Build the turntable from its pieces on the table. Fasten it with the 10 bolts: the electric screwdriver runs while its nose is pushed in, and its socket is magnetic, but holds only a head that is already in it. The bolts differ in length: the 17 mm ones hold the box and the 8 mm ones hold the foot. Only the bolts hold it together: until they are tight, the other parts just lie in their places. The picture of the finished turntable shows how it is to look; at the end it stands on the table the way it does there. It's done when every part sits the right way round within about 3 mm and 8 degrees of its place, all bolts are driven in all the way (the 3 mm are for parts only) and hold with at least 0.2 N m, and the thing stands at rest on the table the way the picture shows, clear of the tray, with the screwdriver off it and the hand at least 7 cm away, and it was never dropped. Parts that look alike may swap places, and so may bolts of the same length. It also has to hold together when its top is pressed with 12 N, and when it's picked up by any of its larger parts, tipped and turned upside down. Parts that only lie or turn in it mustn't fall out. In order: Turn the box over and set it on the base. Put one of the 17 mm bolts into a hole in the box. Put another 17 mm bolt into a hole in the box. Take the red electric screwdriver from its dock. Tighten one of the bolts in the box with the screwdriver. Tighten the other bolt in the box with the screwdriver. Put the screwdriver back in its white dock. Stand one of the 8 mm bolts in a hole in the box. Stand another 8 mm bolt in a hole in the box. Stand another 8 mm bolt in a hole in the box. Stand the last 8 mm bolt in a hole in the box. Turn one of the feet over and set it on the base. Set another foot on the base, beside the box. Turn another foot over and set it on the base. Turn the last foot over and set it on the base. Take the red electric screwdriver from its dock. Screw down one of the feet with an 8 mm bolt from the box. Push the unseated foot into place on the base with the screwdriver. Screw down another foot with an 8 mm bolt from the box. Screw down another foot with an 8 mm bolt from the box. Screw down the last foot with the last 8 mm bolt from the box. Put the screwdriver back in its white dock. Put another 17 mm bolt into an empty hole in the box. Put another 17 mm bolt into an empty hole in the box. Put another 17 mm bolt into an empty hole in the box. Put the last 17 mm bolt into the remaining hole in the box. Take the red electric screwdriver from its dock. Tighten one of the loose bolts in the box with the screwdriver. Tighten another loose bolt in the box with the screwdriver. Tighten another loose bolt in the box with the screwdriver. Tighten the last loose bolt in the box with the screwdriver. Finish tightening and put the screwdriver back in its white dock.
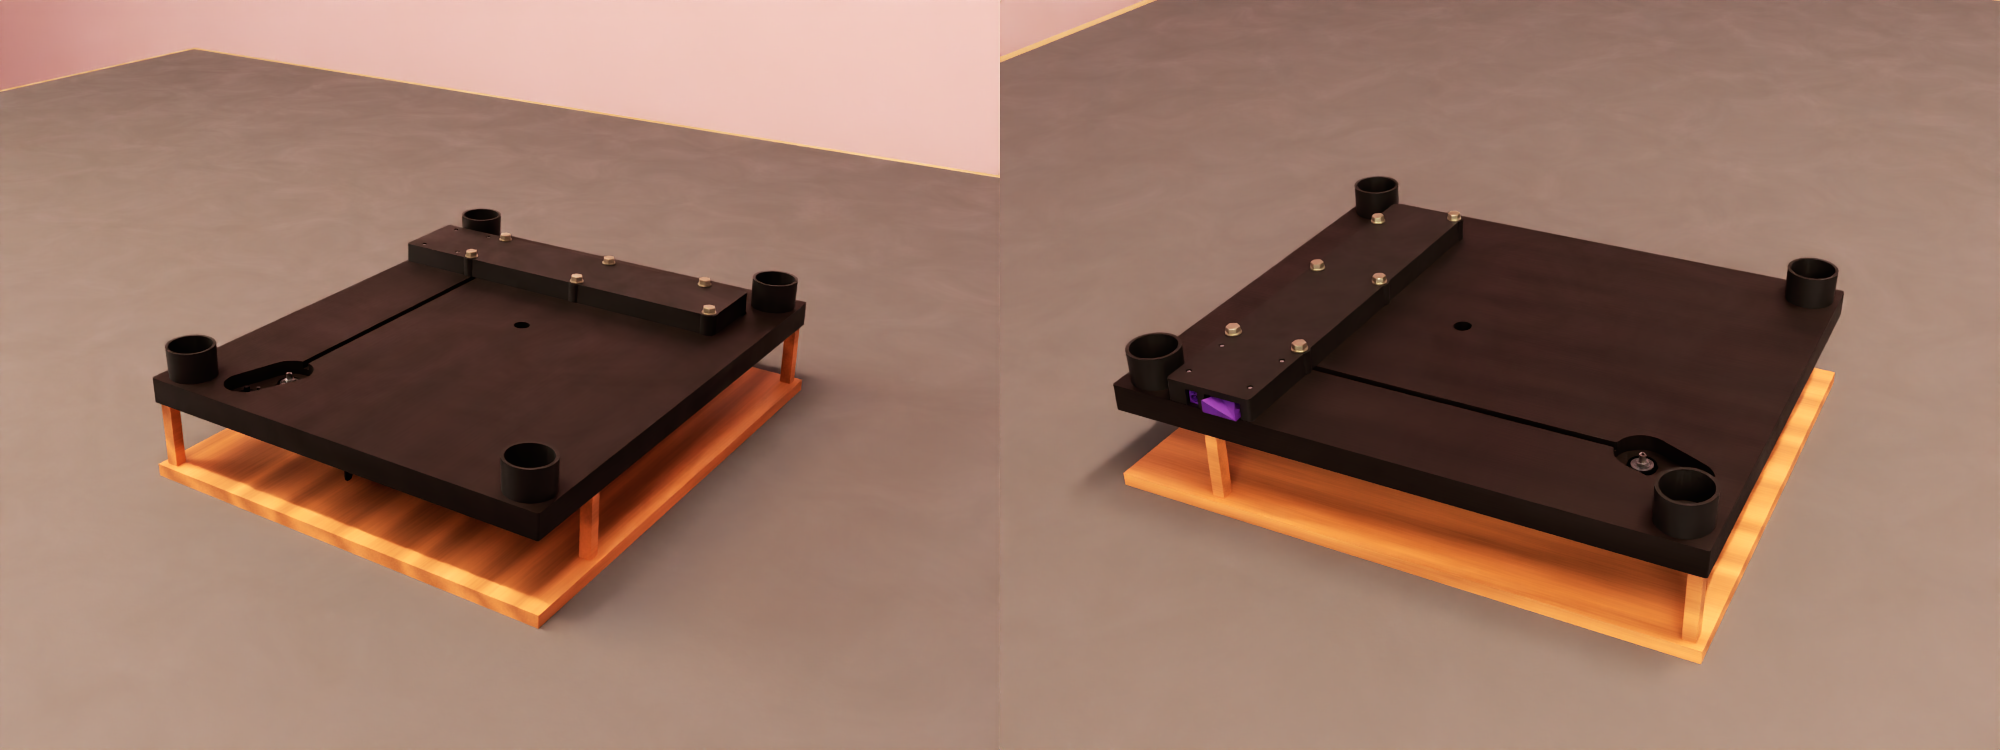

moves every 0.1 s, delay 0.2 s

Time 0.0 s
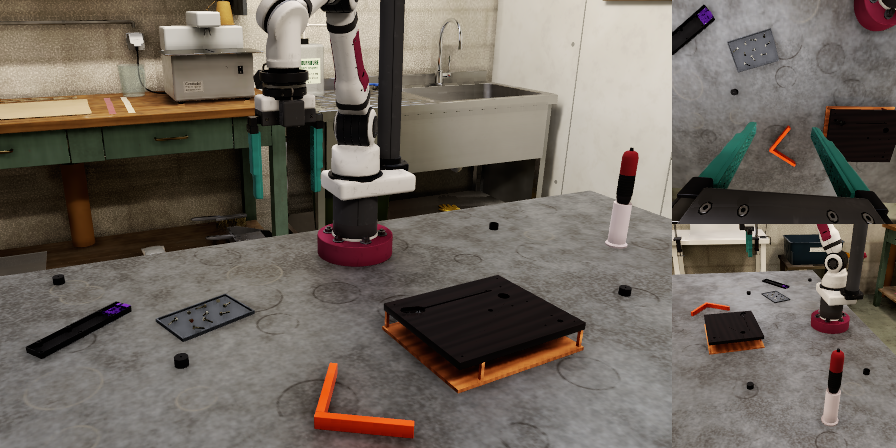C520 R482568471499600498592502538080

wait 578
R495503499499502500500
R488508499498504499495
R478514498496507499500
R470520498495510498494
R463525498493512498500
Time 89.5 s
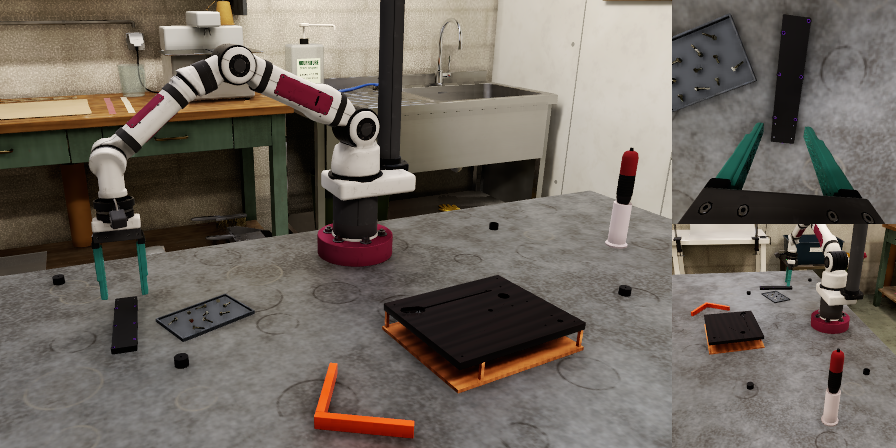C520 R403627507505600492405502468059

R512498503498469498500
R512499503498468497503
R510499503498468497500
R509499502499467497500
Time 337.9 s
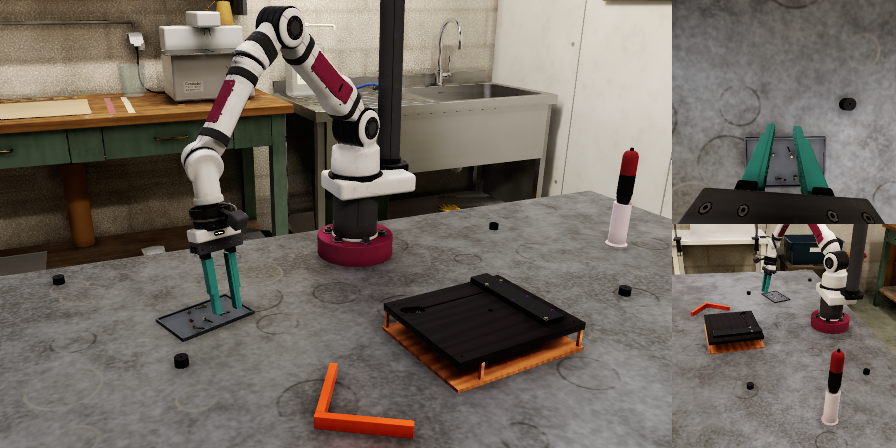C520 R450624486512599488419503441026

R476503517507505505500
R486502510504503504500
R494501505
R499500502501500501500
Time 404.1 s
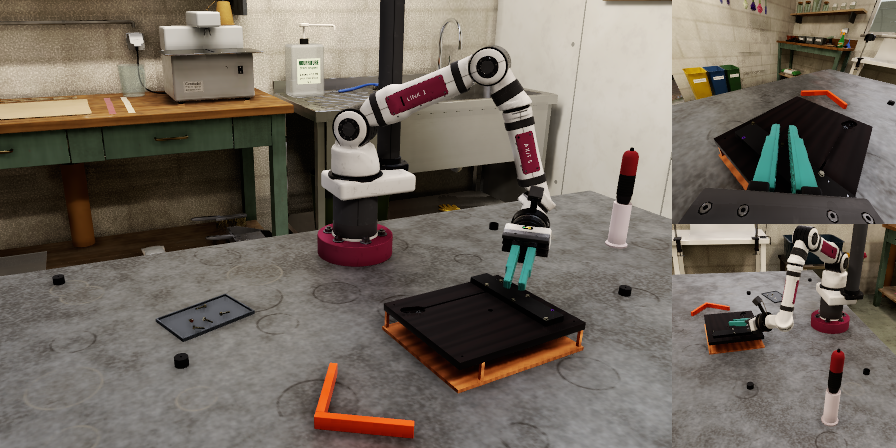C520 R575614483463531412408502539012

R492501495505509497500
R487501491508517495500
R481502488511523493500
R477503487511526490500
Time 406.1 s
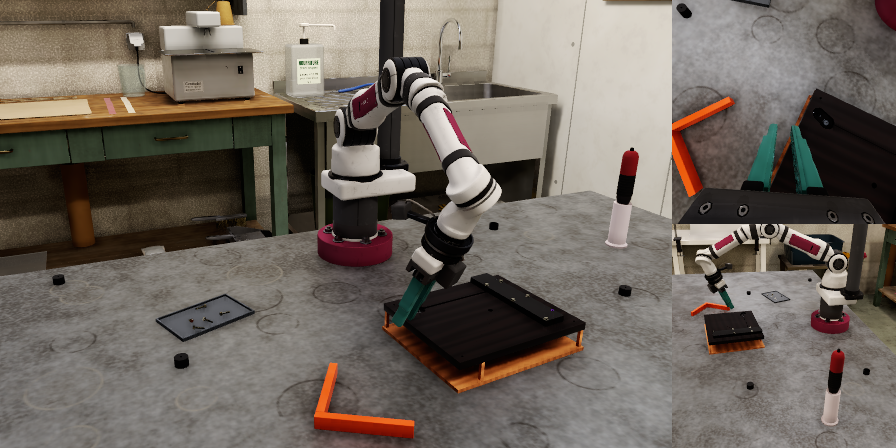C520 R526618461471592526571502571019

R469503498493532497500
R469503499493532498500
R469502500493532499500
R468503502493532500500
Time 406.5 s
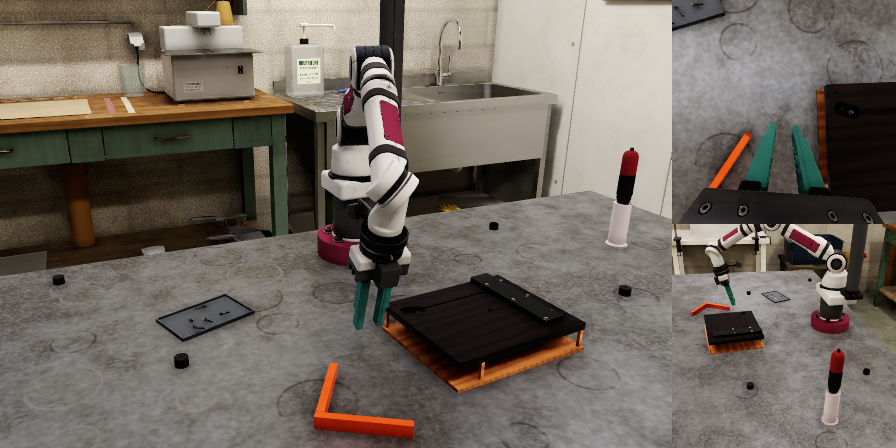C520 R511619460490597524596502528022

R468503502493532500503
R468503503494532501500
R469502505495532502504
R469502506496532503500
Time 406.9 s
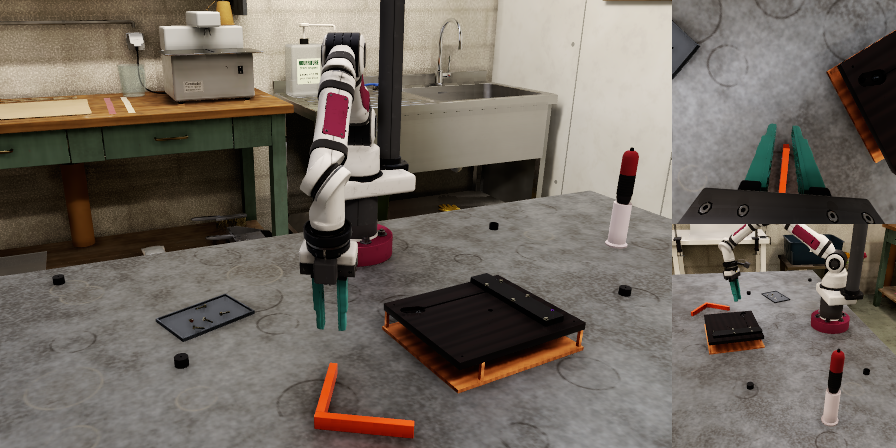C520 R496620461502599515598502479023

R468503507496533503500
R468503507496533503500
R469503508498532503500
R469503510499533503500
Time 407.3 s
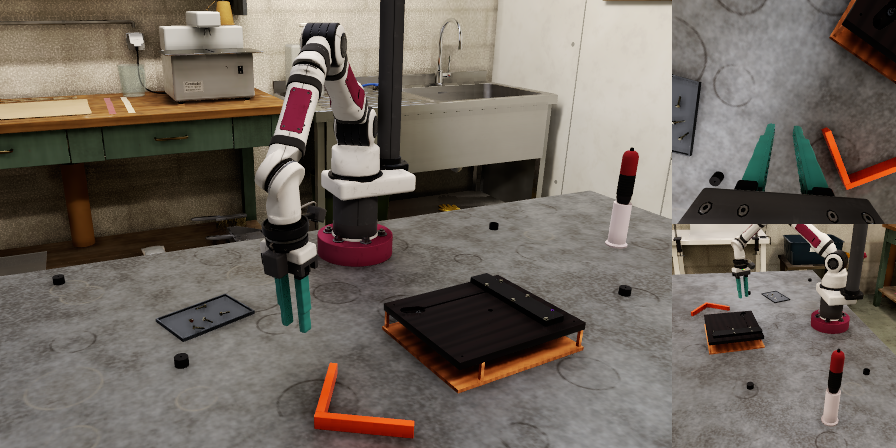C520 R481621464504600507575501434026

R469503511499533503500
R469503512499533504500
R470503513500533503500
R471503513500533503500
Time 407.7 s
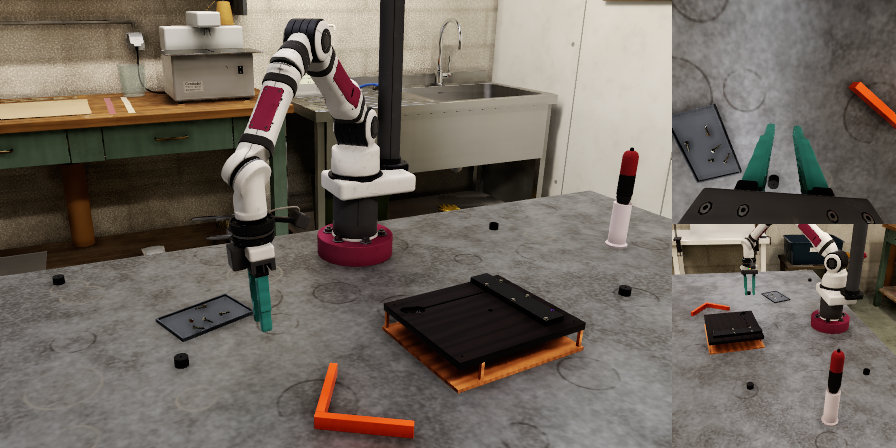C520 R467623469503600503534502406026

R471504514500533503500
R472503516500533502500
R473502517500533501500
R473502517501533501500
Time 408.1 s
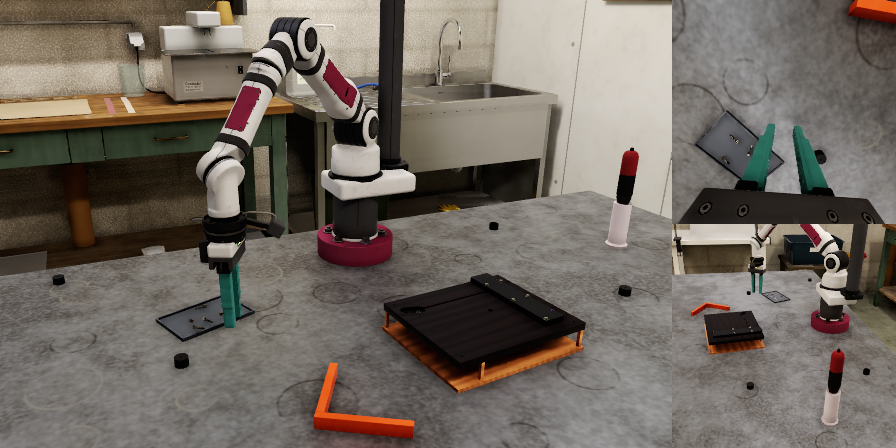C520 R454624476501600502483502401026

R473503517501532501500
R475504518501531501500
R478503517501529501500
R483502513500522501500
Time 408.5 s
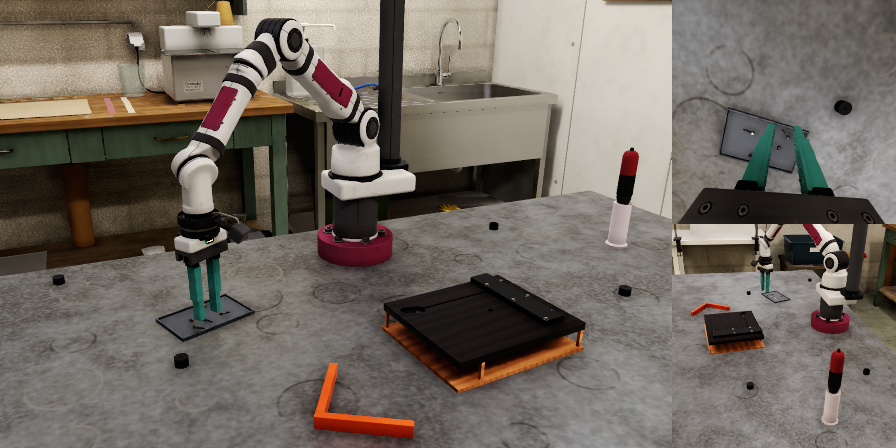C520 R443625484501600502438502422026

R489501508500514501500
R495500504
hold
R500500500500500500500
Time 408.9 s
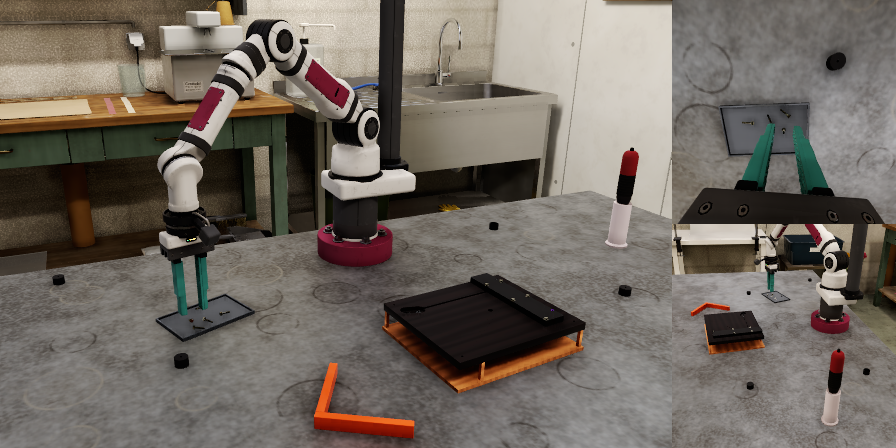C520 R437626490501600502418502442026

hold
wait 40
R500500500500500500483
R499502500
R498504501500501500500
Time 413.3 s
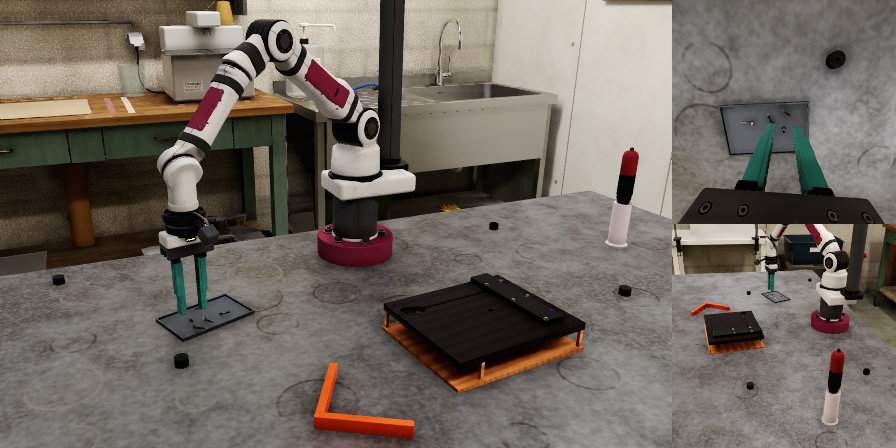C520 R437626490501600502418502443026

R498506502
R499508502
R499509502
R499509501
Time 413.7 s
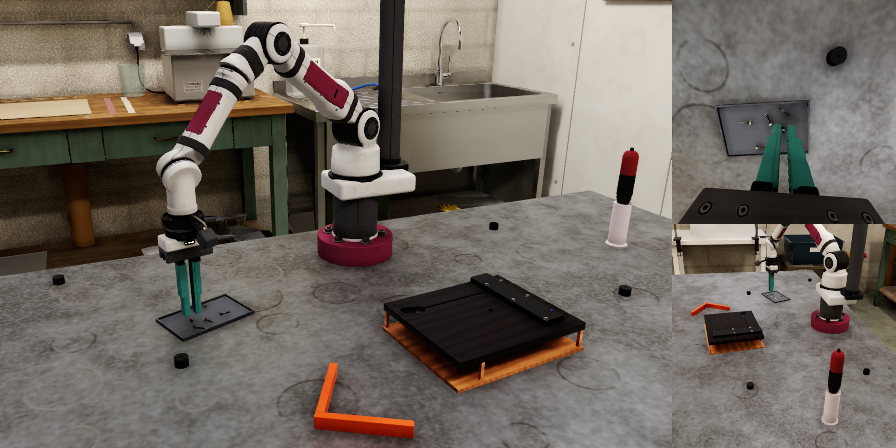C520 R436628490501600502417502444008

R500508500
R500507500
R500505500
R500503500
